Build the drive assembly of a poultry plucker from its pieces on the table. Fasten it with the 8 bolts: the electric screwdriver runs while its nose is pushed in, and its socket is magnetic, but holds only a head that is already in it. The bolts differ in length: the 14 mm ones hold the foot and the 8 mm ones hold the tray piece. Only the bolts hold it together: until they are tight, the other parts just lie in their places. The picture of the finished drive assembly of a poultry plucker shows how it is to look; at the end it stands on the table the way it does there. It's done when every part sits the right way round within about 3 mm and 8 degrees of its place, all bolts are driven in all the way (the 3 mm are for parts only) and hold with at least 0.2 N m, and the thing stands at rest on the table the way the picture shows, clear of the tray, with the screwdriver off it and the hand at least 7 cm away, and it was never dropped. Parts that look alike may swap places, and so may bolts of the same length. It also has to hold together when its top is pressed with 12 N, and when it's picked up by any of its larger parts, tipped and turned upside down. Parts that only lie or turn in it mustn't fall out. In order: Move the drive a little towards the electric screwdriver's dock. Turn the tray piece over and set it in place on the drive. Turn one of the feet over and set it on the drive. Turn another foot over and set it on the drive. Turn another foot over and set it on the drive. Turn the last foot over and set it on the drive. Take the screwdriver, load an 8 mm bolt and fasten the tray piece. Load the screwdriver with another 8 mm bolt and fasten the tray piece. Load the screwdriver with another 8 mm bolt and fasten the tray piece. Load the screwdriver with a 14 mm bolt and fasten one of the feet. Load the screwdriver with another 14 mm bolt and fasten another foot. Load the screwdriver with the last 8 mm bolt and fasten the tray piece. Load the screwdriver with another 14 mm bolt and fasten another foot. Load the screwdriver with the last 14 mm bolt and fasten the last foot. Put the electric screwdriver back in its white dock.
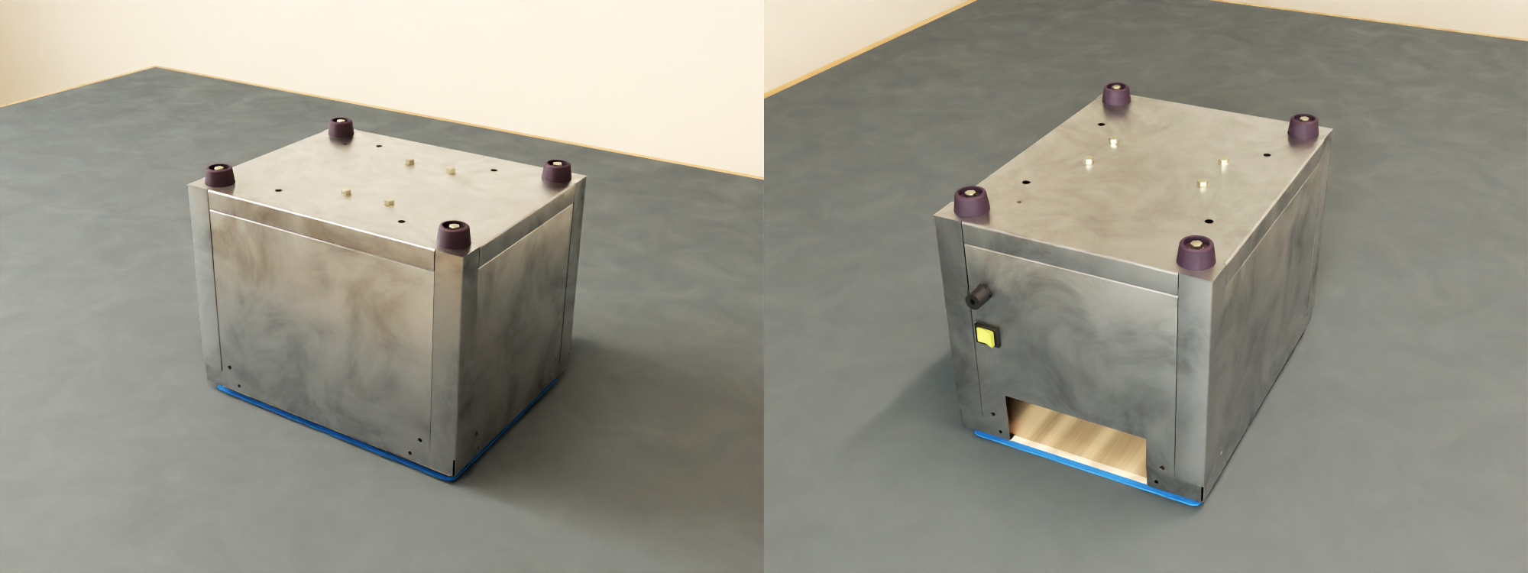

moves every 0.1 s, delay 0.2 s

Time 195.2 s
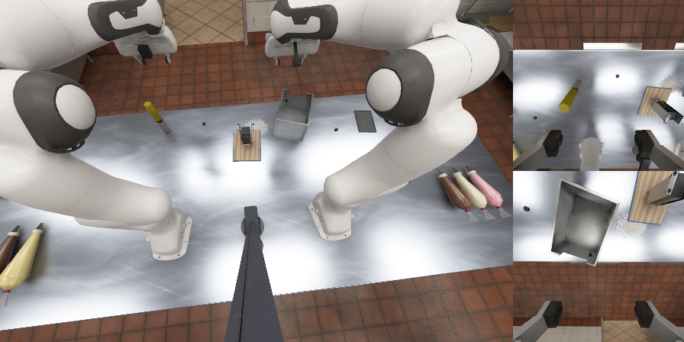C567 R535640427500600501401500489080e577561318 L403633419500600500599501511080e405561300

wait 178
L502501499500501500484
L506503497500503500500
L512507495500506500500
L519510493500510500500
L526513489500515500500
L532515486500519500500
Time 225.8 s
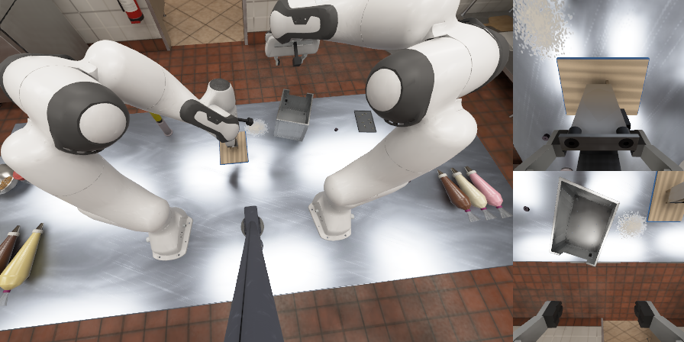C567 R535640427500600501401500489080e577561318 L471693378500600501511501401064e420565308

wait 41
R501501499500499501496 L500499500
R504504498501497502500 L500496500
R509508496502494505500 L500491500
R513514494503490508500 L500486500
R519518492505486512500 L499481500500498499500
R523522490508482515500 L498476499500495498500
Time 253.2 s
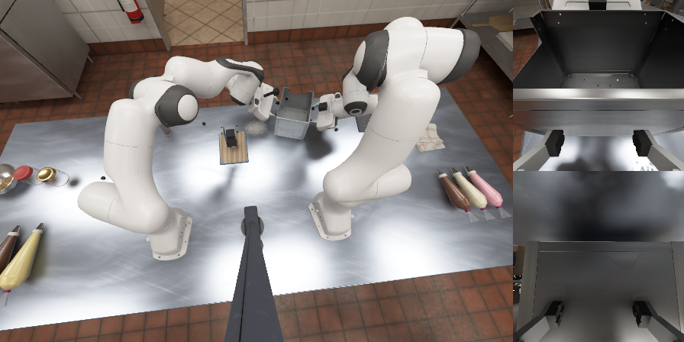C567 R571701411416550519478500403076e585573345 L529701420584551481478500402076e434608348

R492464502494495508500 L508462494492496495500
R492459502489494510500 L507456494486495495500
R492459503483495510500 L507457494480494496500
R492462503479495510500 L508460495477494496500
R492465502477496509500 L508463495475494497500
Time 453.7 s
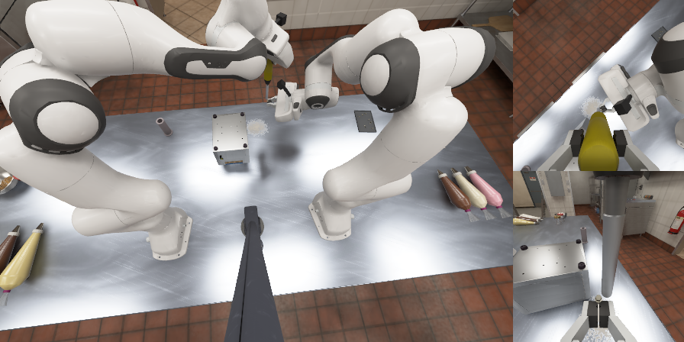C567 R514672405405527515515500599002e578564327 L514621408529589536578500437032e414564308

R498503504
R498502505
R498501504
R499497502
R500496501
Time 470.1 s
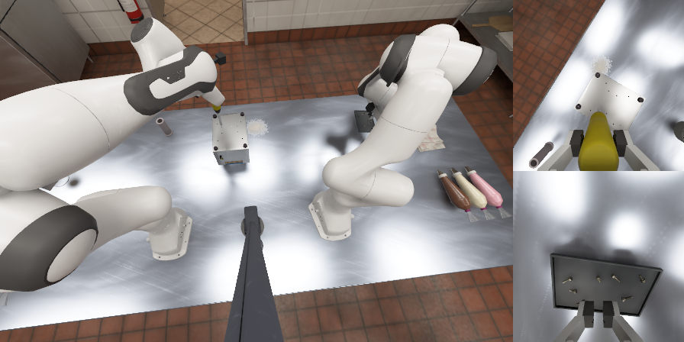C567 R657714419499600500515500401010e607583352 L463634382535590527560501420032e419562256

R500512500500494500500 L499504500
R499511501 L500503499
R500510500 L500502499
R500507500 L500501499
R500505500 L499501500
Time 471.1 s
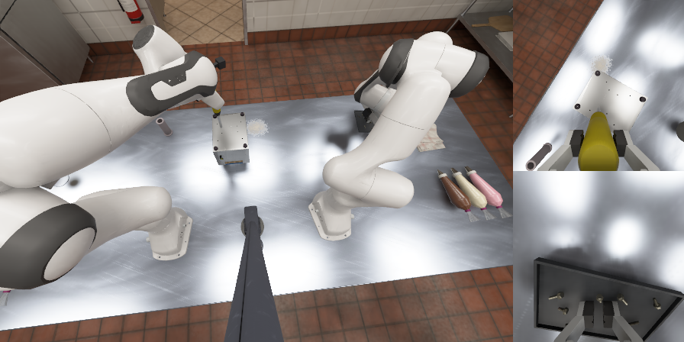C567 R657722419499600500526500403010e610588355 L463637382536589527560501420032e419562257

R500500500500499500497 L500500500
Le503501500
L500501500
hold
hold
L500501501
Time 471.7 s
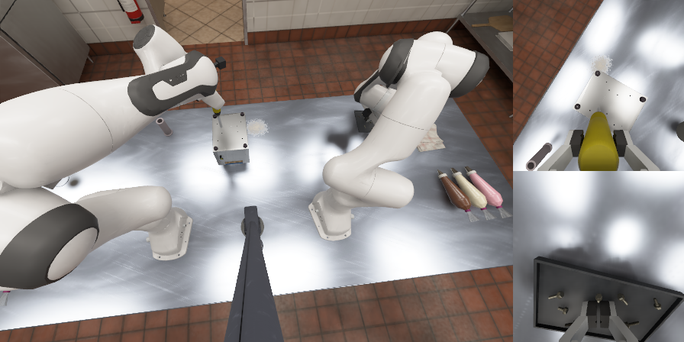C567 R657722419499600500527500404003e610588355 L463637382535590527560501420032e420562257

L501502502
L500502502
L498501501
R501500500
L498501499
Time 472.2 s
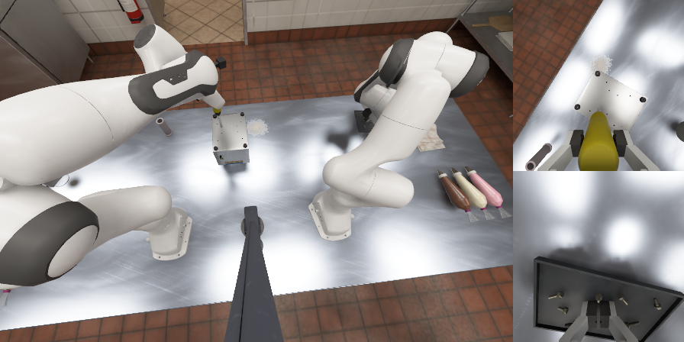C567 R657722419499600500526500404003e610588355 L463637382536590527560500420032e420562258

L498501498
R500501500 L499501498
L500501498
L502501498
L502501499
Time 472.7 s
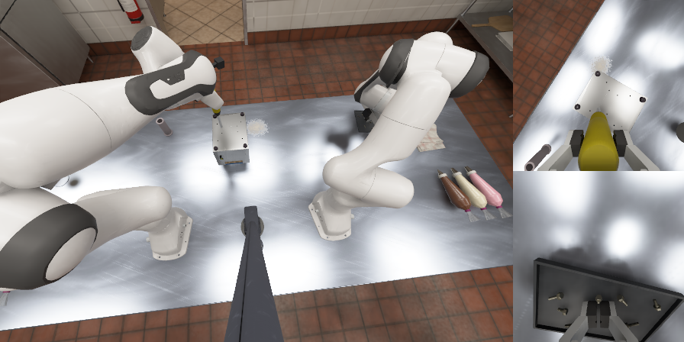C567 R657722419499600500526500404003e610588355 L462637382537589528560500420032e419562256

R500501500 L503501500
L501501502
L501501502
L499501502
L498501502
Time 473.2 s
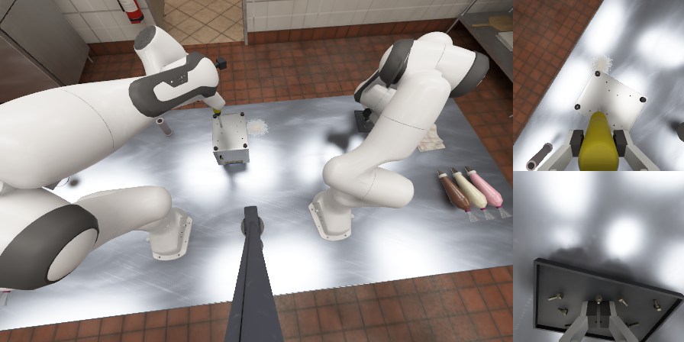C567 R657722419499600500526500404003e610588355 L463637382535590527560501420032e420562257

L498500501
L499500499
hold
hold
hold
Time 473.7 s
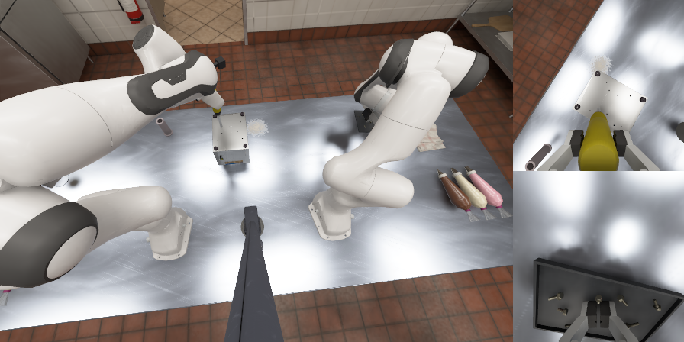C567 R657722419499600500526500404003e610588355 L463637382536589527560501420032e419562257

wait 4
R500501500500500500495
L500502499
L500503499
L500504499
L499505500
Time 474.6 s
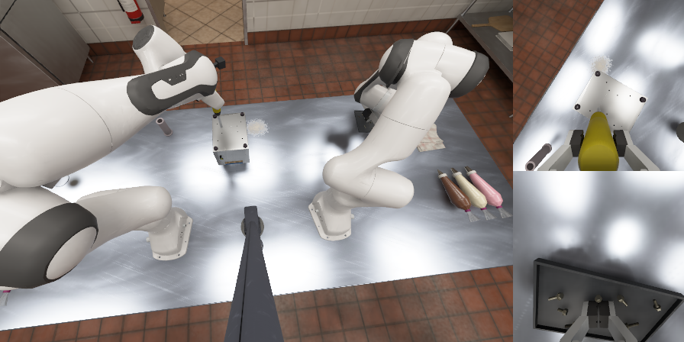C567 R657722419500600500526500404002e610588355 L463637382536589527560500420032e419562257

L499506500
L500506500
L500505500
R499501499
R499499499
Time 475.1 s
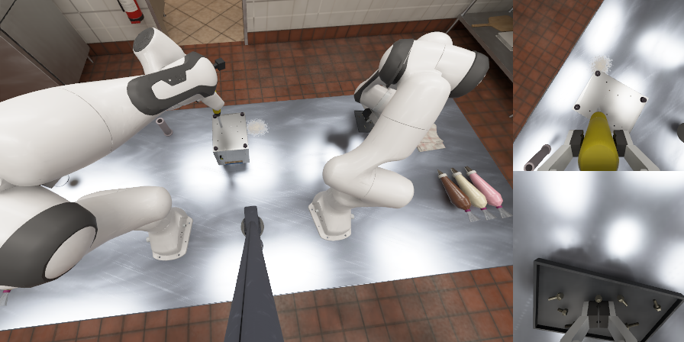C567 R657722419500600500526500404002e610588355 L463638382536589527560501420032e419562257

R500497499
R501492500 L500505500
R501487500
R500484501
R500485501
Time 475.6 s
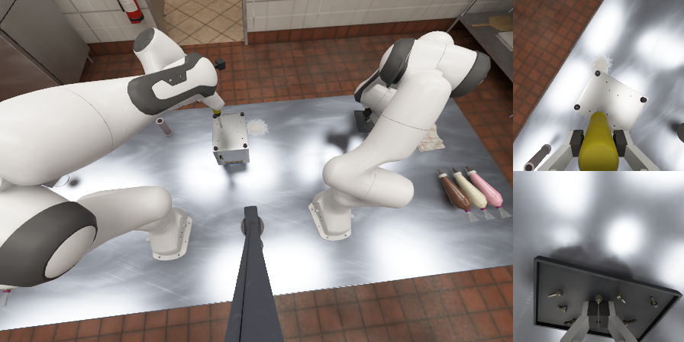C567 R657721419499600500526500404002e610587354 L463638382536589527560500420032e419562258

R500488500
R501492500
hold
R500499500 L500504500
hold
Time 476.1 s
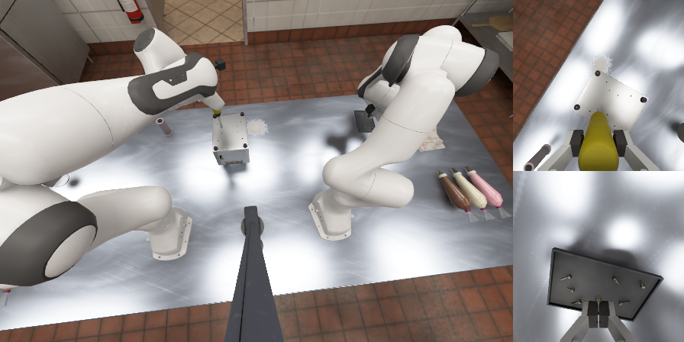C567 R657714419500600500526500404002e608583351 L463639382536589527560500420032e419562258

hold
L500504500
hold
hold
hold
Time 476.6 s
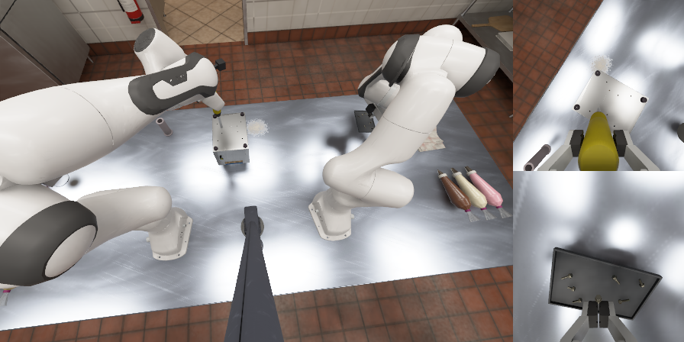C567 R657714419500600500526500404002e608583351 L463639382536589527560500420032e419562258

hold
hold
hold
hold
hold
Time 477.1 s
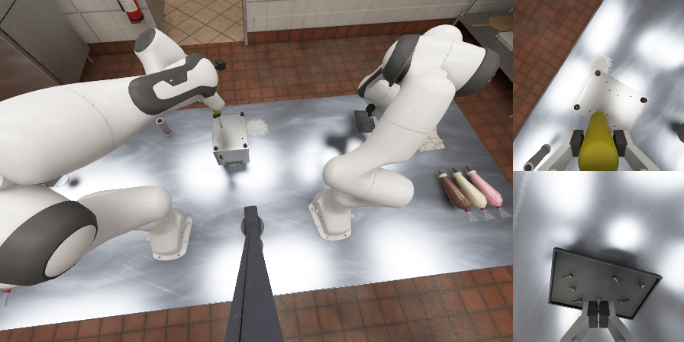C567 R657714419499600500526500404002e608583351 L463639382536589527560500420032e419562258

hold
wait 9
R498499500500502500500 L500503499
R494498499500505501500 L500502499
R487496498500510503500 L500500500
R479494497499515506500 L500498500
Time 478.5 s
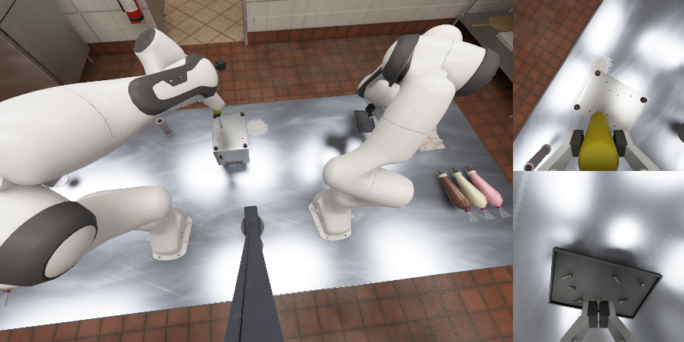C567 R657714419499600500524500403002e608583351 L463639382536589527560501420032e419562258

R471491497499520508500 L501494500
R464489496498525510500 L503490501
R460489496498529511500 L510484505500499500500
R458489495496530512500 L517482510500497500500
R458490494495530513500 L526484515500496500500
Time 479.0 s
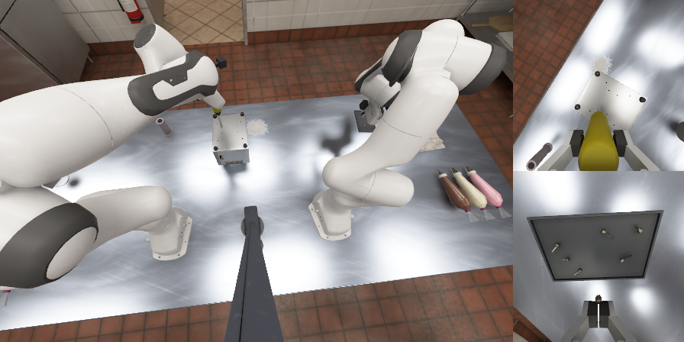C567 R640709417484599501482499402002e603577346 L465635383535589527560501420032e420562257

R458488495494530513500 L533485519500495500500
R458488495492530513500 L538485522501494500500e508497526
R458487496491529514500 L542484523501493499500
R457487496490528514500 L544484524501494499500
R455486496489528514500 L544484526501494499500
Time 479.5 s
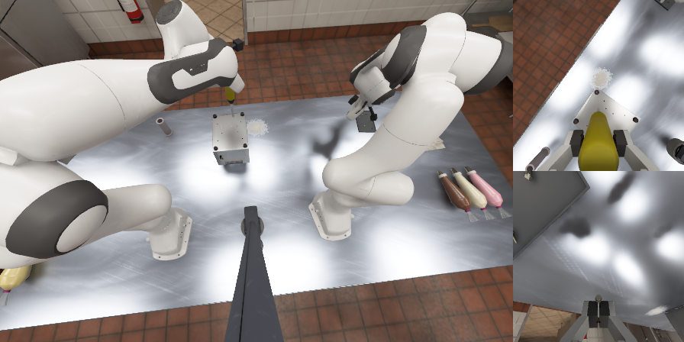C567 R618703414464593505435478428002e598571339 L482627393532590530568501427032e423560270

R454486496487527514500 L543485526501494499500
R456485496486526514500 L543488524500494499500
R457485496485526514500 L540490521501495499500
R457486496485526514500 L534492517501496498500
R457488496484525514500 L526495512501497498500
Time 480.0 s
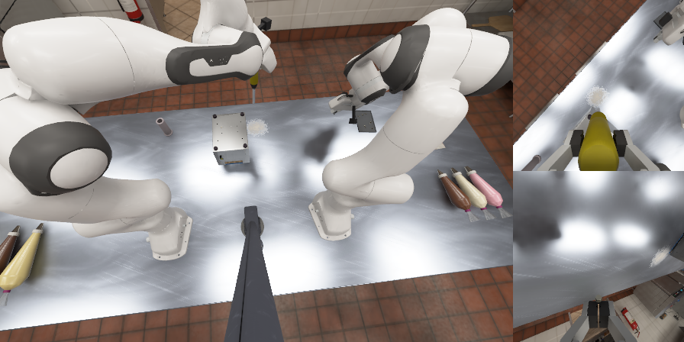C567 R594695412445583507418448476002e593566333 L504620405527590534576501435032e418561295

R458488496482523515500 L519500508
R458487496481522515500 L512502504
R458487496481522515500 L506503501
R457486495480521515500 L503501499500500500500
R458488494479520515500
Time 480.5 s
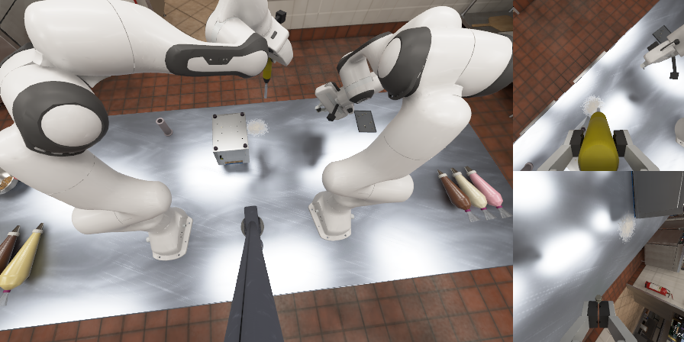C567 R574689410430571510433431526002e590565329 L513620409528589536578501437032e415564307

R459487495478519515500
R457486494477518515500 L499500500
R457486495476517515500
R458487496476516516500
R458487497475514516500
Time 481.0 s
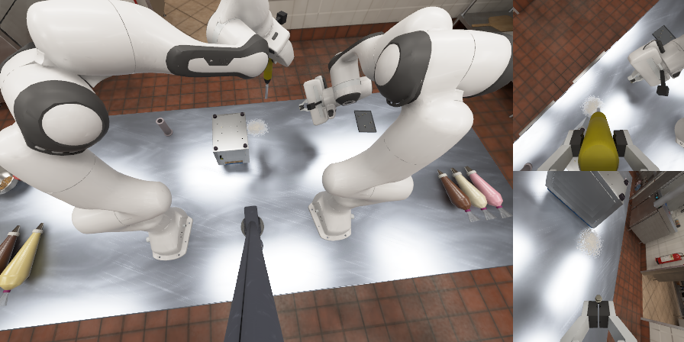C567 R551682407417555512470439573002e586563326 L514620409528589535578501437032e415564308

R458485497475513516500
R459486497475512515500
R460487496476511514500
R463491497480508512500
R468494498485506509500
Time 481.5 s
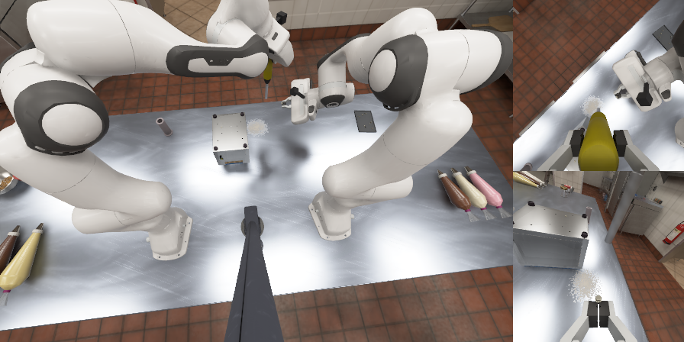C567 R527674405407534514508482598002e581563326 L514620409528589535578501437032e415564308

R476496499490504506500
R482497500495502504500
R488498501
R492499501
R496500501
